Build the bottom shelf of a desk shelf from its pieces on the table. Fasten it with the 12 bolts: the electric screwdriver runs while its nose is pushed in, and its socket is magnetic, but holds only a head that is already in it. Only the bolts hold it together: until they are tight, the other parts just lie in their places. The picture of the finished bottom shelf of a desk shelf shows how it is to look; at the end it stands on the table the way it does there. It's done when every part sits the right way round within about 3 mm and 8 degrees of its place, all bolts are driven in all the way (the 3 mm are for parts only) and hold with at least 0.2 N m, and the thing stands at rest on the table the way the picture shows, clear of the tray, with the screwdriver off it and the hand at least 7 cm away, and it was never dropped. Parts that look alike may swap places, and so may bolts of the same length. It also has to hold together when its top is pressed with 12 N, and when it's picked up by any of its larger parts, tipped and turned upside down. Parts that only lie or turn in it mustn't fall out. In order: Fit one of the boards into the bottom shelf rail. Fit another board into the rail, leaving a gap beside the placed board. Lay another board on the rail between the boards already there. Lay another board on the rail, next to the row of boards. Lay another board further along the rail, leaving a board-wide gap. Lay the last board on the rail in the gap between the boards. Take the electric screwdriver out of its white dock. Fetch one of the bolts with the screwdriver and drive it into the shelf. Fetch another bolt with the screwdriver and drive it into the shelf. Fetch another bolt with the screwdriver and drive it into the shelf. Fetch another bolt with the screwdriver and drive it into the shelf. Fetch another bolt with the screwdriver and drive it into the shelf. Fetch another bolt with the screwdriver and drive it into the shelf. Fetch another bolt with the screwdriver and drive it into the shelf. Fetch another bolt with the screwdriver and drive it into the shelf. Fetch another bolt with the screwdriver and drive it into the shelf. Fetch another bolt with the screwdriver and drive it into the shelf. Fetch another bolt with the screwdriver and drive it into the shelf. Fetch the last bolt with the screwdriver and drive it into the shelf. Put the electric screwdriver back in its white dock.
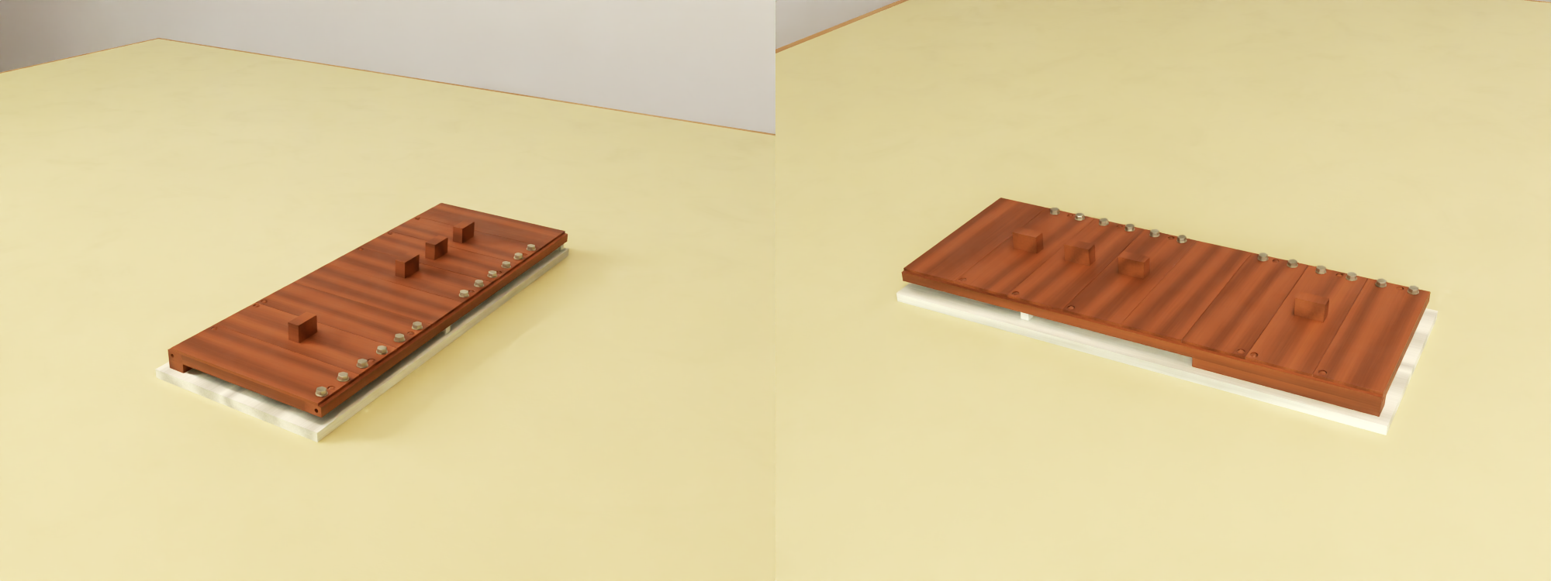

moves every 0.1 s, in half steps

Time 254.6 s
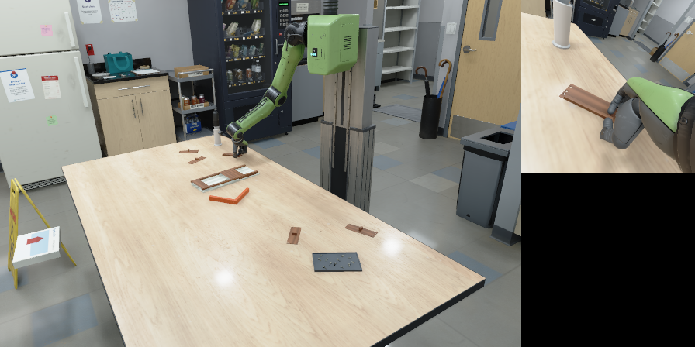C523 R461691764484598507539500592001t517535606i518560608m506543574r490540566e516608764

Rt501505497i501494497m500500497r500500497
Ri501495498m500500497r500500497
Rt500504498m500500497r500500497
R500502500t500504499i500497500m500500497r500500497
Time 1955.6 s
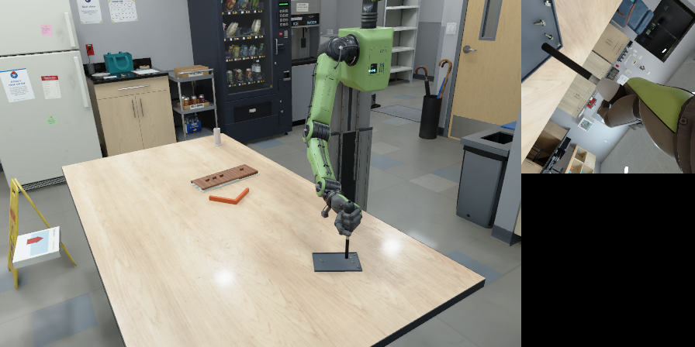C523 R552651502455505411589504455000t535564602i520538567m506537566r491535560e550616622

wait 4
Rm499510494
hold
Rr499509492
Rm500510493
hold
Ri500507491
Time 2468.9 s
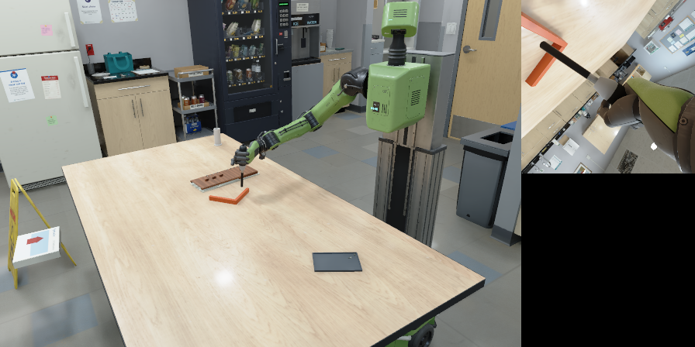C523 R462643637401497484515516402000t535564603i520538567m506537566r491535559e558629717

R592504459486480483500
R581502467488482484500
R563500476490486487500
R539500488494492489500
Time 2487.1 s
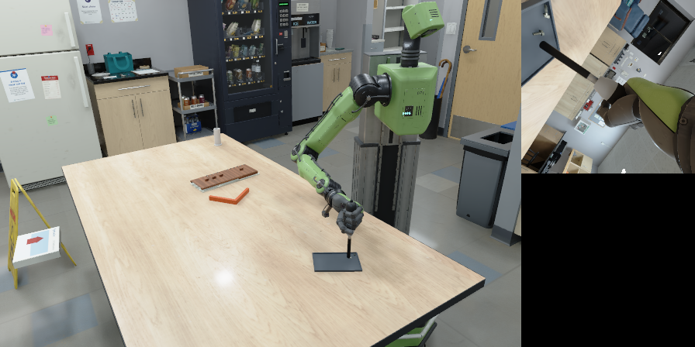C523 R555651504458504409591503458000t535564603i520538567m505537566r490535560e539640629

R517502512500500500500
R517502512r499509493
R511502507
R502504503
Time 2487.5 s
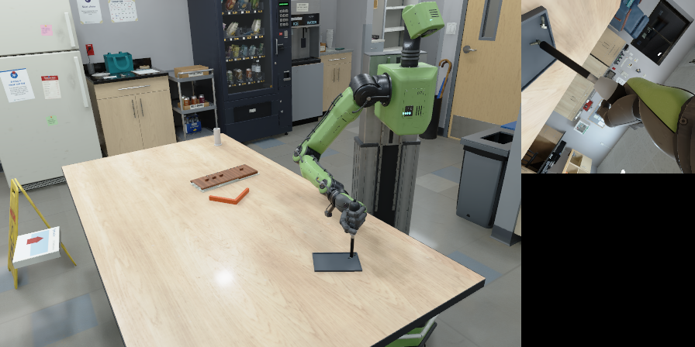C523 R558652506458503409591503458000t535564603i520538567m505537566r490535559e541642631

R498504501
R498504501
R500502500
R496502501
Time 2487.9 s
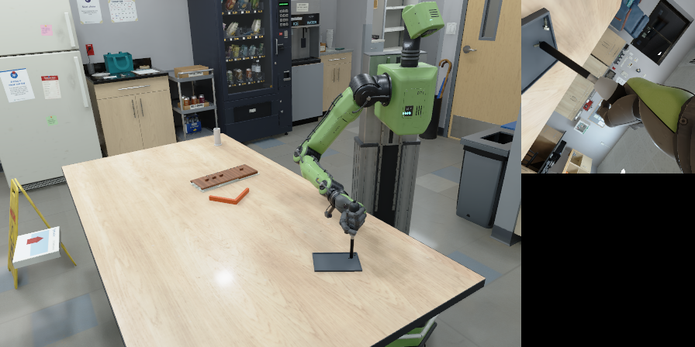C523 R557653506458503409591503458000t535564603i520538567m505537566r490535559e541642631

R487502503500496500500
R481502505500494500500
R478502504500494500500
R478502504500494500500r499509494
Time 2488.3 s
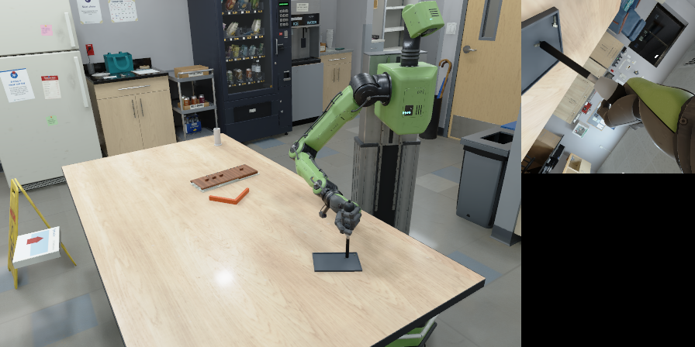C523 R554653507462504408592502462000t535564603i520538567m505537566r490535559e537638631

R481502505501492502500
R482500504500492503500
R480500503498492501500
R480500503498492501500
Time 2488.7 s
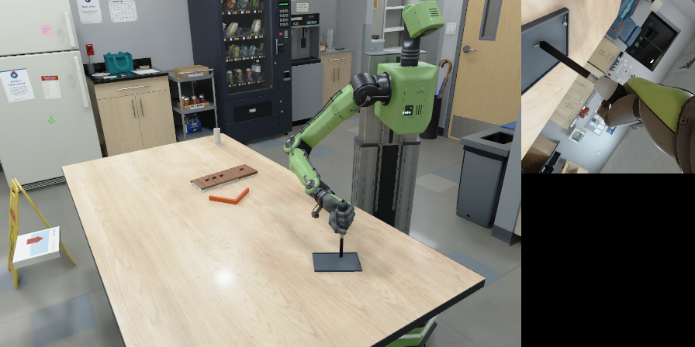C523 R550653507467504406594502467000t535564603i520538567m505537566r490535559e532633631

R481502505498492501500
R481502505500492500500
R480502503500492500500r500509494
R480502503501492502500
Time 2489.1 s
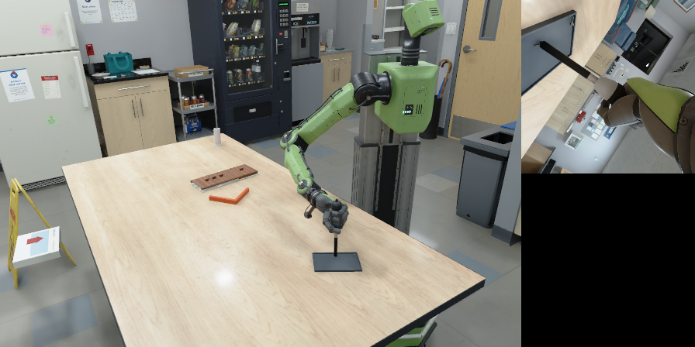C523 R546653508473504404596502473000t535564603i520538567m505537566r490535560e528628630

R480502503500492503500i501507492
R480500503498492501500
R480500503498494501500
R481500505498494501500
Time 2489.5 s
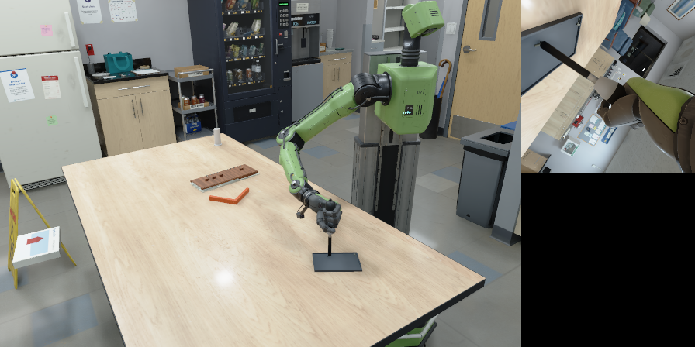C523 R542653509478504403598502478000t535564603i520538567m506537566r491535560e525624629

R479502506498494501500r499509494
R479502506498494501500
R481502505501494502500
R480502503501494502500
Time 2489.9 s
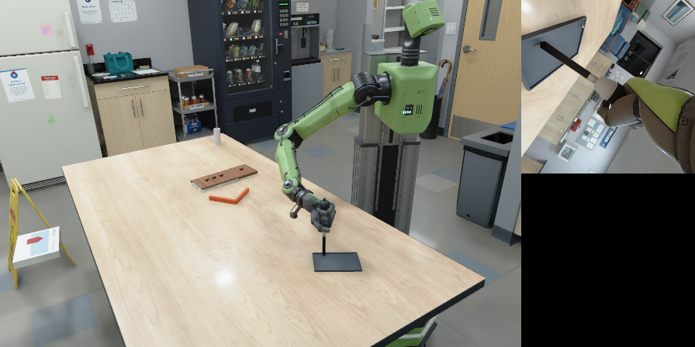C523 R539653510482504402598502482000t535564603i520538567m506537566r491535560e522621629

R480502503i500506491
R482500504498496501500
R488500504
R491500505498498501500
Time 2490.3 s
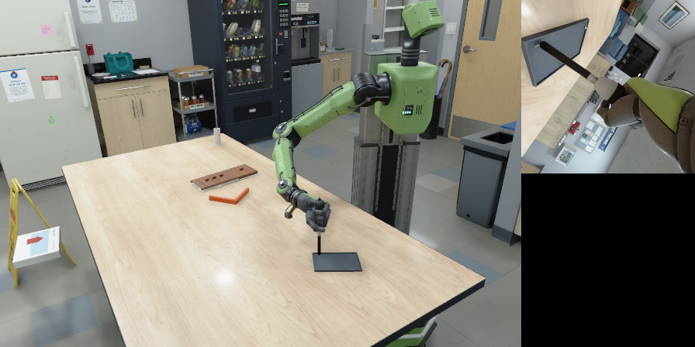C523 R536653511485504401599502485000t535564603i520538567m505537566r490535560e521619628

R492500503498498501500
hold
hold
R500500500
R503498500500498503500
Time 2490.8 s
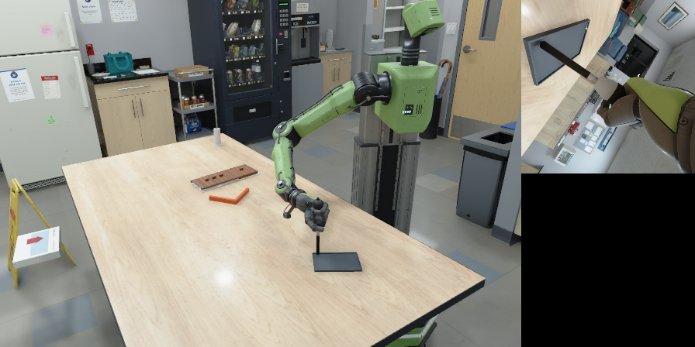C523 R535653511486504401599502486000t535564603i520538567m505537566r490535560e521618628

hold
R503494500500496500500i501506491
hold
R502492499500496500500
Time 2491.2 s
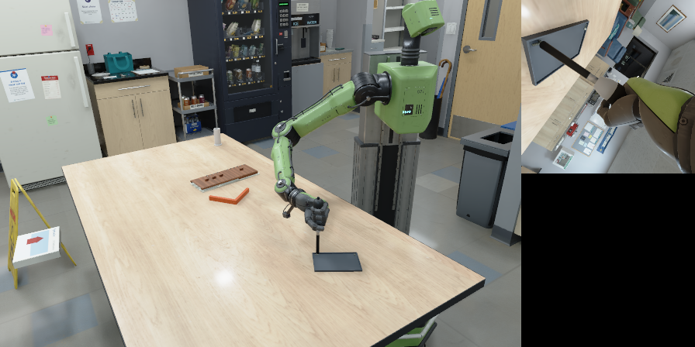C523 R535652511487503401599502487000t535564603i520538567m505537566r490535560e520617628

R495492496
R485494491500502500500
R483496491500506500500
hold
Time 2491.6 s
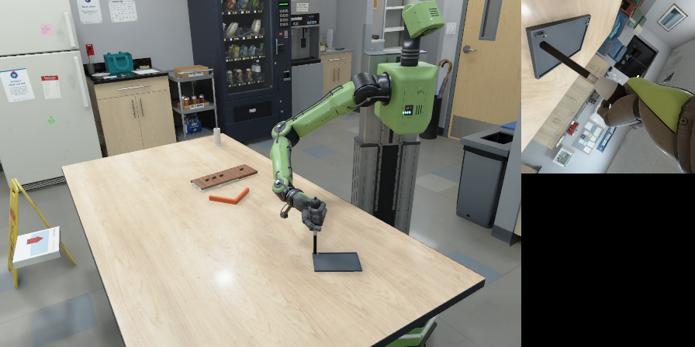C523 R532651510486503401599502486000t535564603i520538567m505537566r490535560e520617627

Rr499509494
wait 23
Rr499509493
hold
hold
hold
hold
hold
hold
Rm500510493
hold
hold
Ri500507491r499509494
hold
hold
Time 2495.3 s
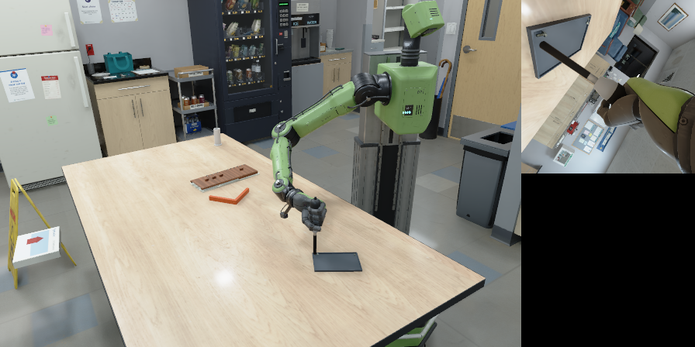C523 R533651510486503401599502486000t535564603i520538567m506537566r490535560e520617627

hold
hold
Rm500511494
hold
hold
hold
Rr500509494
hold
hold
hold
hold
Ri501506491
Rm499510494r499509494
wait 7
Rm500510494
hold
hold
hold
hold
hold
Rm501510494
hold
hold
hold
hold
Ri501507492
Rm499510494
hold
hold
hold
hold
Rr499509493
hold
hold
R501494502501498502500i500506491
R502488499
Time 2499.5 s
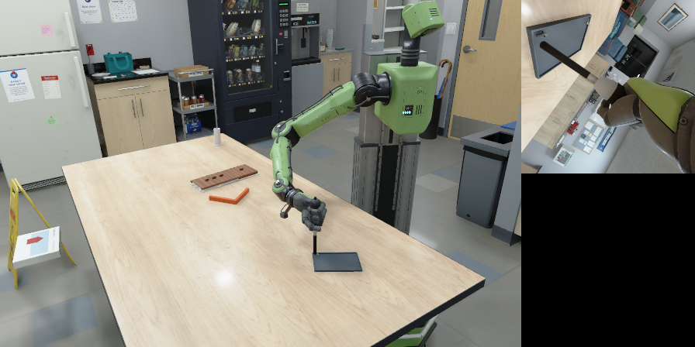C523 R533651510487503401599503487000t535564603i520538567m505537566r490535560e520617627

R502488499502498499500
hold
hold
hold
hold
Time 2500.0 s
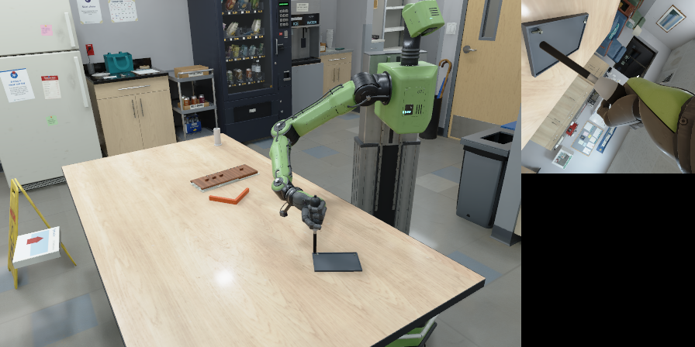C523 R533650509487503401599502487000t535564603i520538567m505537566r490535560e519616626

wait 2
R501496502
R501484502m500510493
R500466500e499468498
R502452499e499454498
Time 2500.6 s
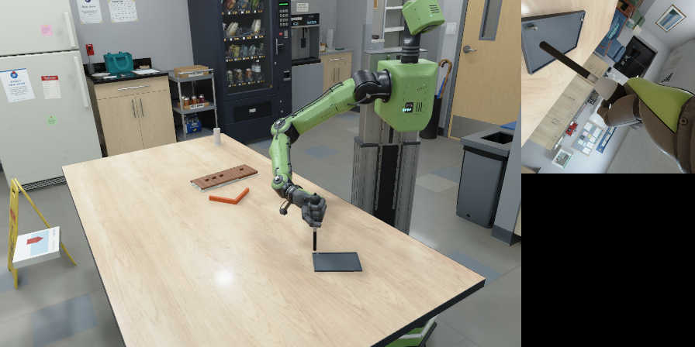C523 R533647509487503401599502487000t535564603i520538567m505537566r490535559e519613626

R501446502i501507491e500448500
R501448502e500448500
R501458502e501456502
R501474502r499509494
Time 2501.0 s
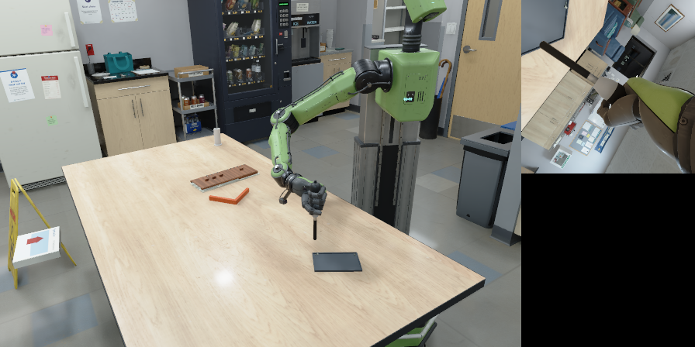C523 R533636509488503401599502488000t535564603i520538567m505537566r490535559e519603626

Rm500511494
hold
hold
hold
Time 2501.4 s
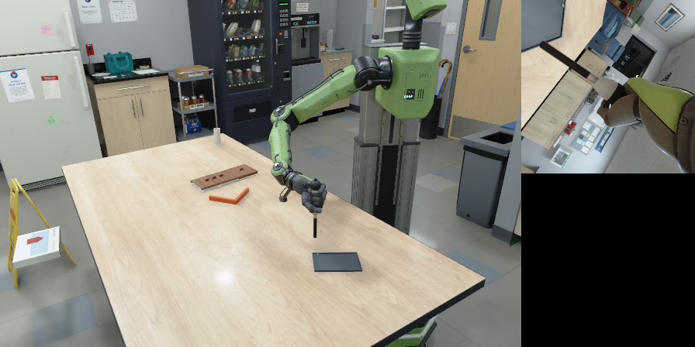C523 R533635509487503401599502487000t535564603i520538567m505537566r490535560e519601626

hold
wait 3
R501502502
R498516501500506500500
R497534502500514500500
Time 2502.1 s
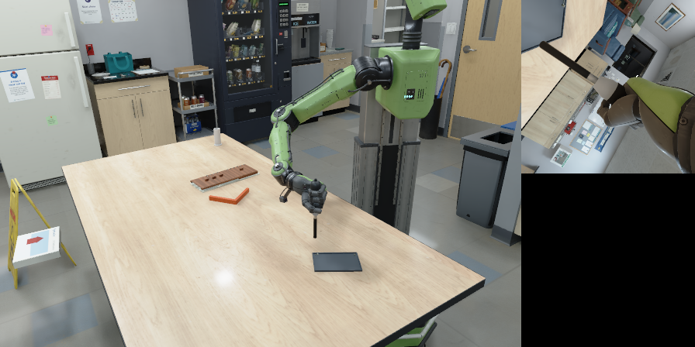C523 R533637510486503401599502486000t535564603i520538567m505537566r490535560e520603627

R496554501500522500500
R498562501500524500500
R500556500501522502500r500509494
R501540502503516500500
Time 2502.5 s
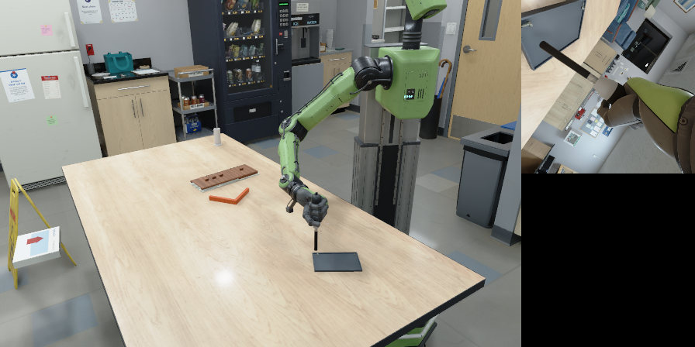C523 R531648510470502404596503470000t535564603i520538567m505537566r490535560e528614629

R501522502
hold
hold
Ri501507492
hold
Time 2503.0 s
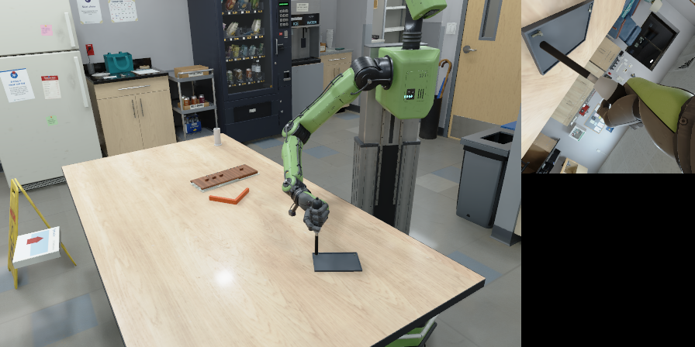C523 R531651510467503406594503467000t535564603i520538567m506537566r491535560e531617629

hold
R500498500
Rr499509494
hold
hold
Ri501506491
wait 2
Rr499509493
Rm500510493
Ri500506491
hold
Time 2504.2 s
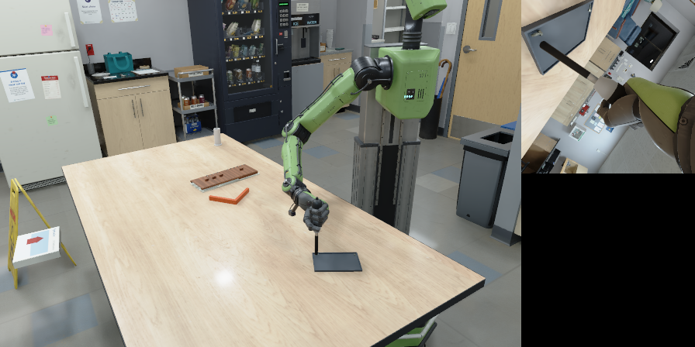C523 R531651510467503406594503467000t535564603i520538567m506537566r490535559e531617629

hold
hold
hold
Rr499509494
hold
hold
hold
hold
hold
Rm500511494
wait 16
Rm499510494
hold
hold
Ri501507492
hold
hold
hold
Rm500510494
hold
hold
Ri501506491
hold
hold
Rm501510493
hold
hold
hold
hold
hold
Rm499510494
hold
hold
hold
hold
hold
hold
hold
hold
R501498502i500507491r500509493
R506498508502496499500
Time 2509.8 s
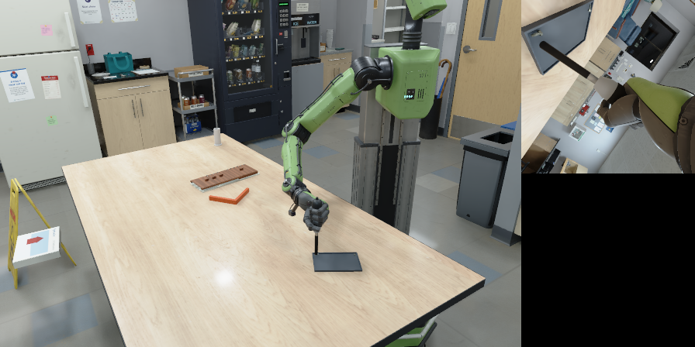C523 R531651510467503406594503467000t535564603i520538567m505537566r490535560e530617629

R512500516502492499500
R509502515
R503504508500498500500r499509494
Rm500510494
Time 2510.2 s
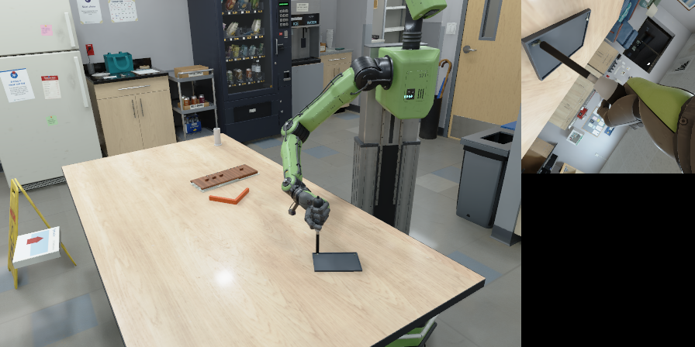C523 R533652512470503405595502470000t535564603i520538567m505537566r491535559e530616631

R502502499
R502502499502502499500
R499502498
R498502491500504500500
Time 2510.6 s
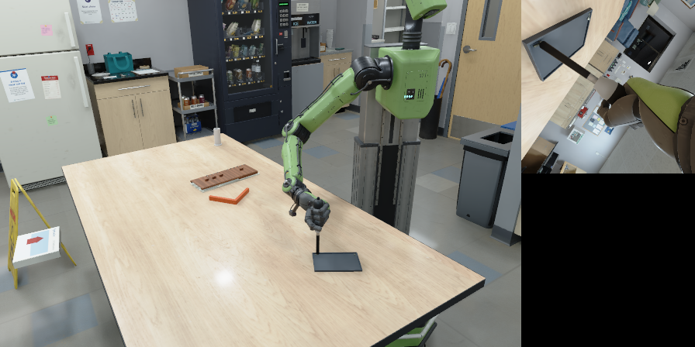C523 R532652512469503405595502469000t535564603i520538567m505537566r490535560e531617631

R498500484501508502500
R500500480503510500500
R498500478502510499500
R498500478500510500500
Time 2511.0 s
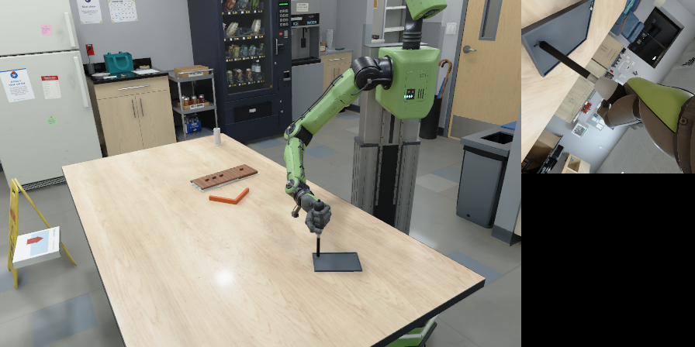C523 R532653508463503407593502463000t535564603i520538567m505537566r490535560e533619629

R500500480500510500500
R500500480500510500500
R498500478500508500500i501506491
R498500478500508500500
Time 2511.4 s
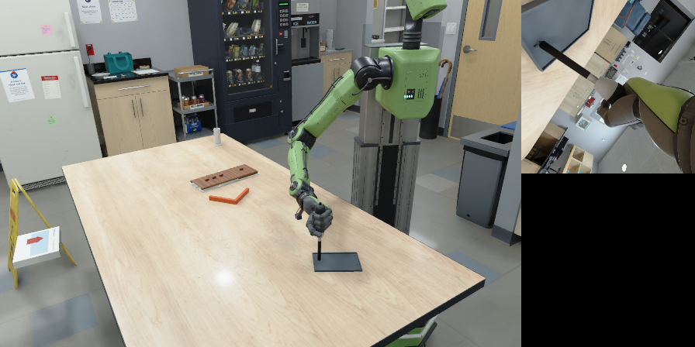C523 R531653505457503410590503458000t535564603i520538567m505537566r490535560e536622626

R498500478500508500500
R498500478500508500500
R498500478502508499500
R498500478502508499500
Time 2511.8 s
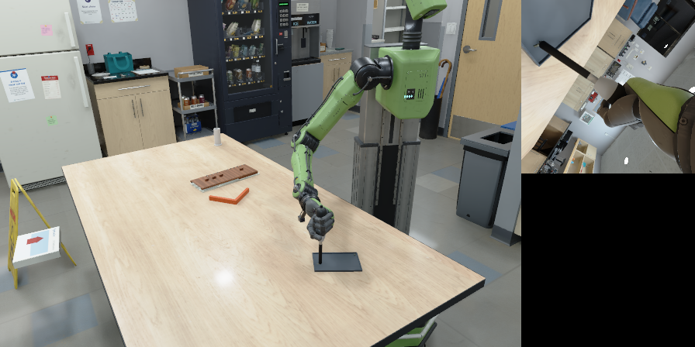C523 R530653500451503413587502451000t535564603i520538567m505537566r490535560e539625623

R500498477500508500500
R501498479500508500500
R500500480500506500500
R496500485500504500500r499509493
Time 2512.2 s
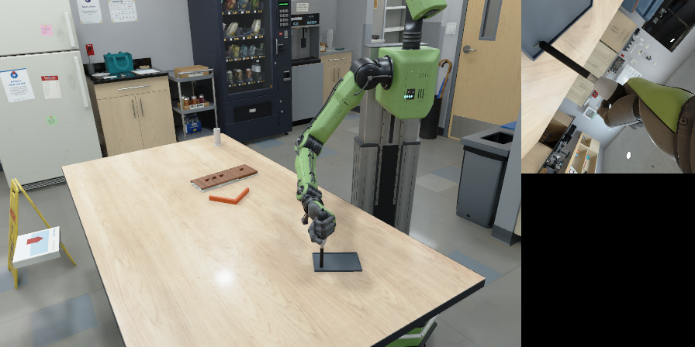C523 R530653496446503416584502446000t535564603i520538567m505537566r490535560e542628619

R492500493
R492500496
R493500498500500500500
hold
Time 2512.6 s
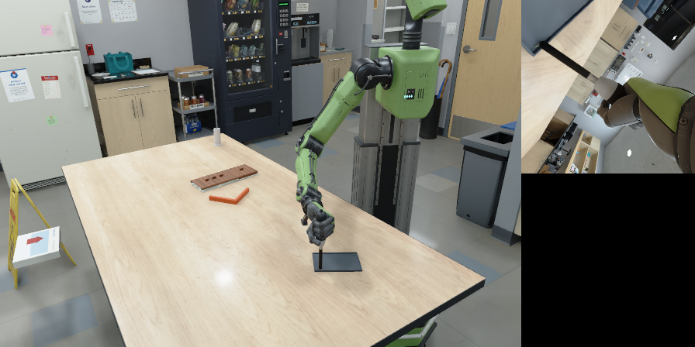C523 R529653495445503416584502445000t535564603i520538567m505537566r490535560e542628618

hold
R502498499
R503496500m501510493
R503494500
